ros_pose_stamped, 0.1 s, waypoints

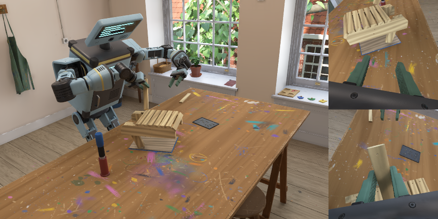R 440 -23 316, 0 76 -65, 88 31 37, 27. L 433 256 242, 15 -86 -48, -95 1 -31, 50. Base. Camera 1550 -1178 868, -59 70 -40, 78 62 -6
right_pose: {position: {x: 0.4398, y: -0.0226, z: 0.3161}, orientation: {x: -0.464, y: -0.781, z: -0.360, w: 0.211}}
right_gripper: {position: 0.0270}
left_pose: {position: {x: 0.4332, y: 0.2557, z: 0.2421}, orientation: {x: 0.547, y: -0.664, z: 0.442, w: 0.255}}
left_gripper: {position: 0.0500}
base: {forward: 0.0000, left: 0.0000, turn_left: 0.000}

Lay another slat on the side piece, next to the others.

right_pose: {position: {x: 0.4393, y: -0.0311, z: 0.3095}, orientation: {x: -0.476, y: -0.796, z: -0.324, w: 0.187}}
right_gripper: {position: 0.0005}
left_pose: {position: {x: 0.4222, y: 0.2811, z: 0.2335}, orientation: {x: 0.571, y: -0.668, z: 0.414, w: 0.237}}
base: {forward: 0.0002, left: 0.0001, turn_left: 0.000}
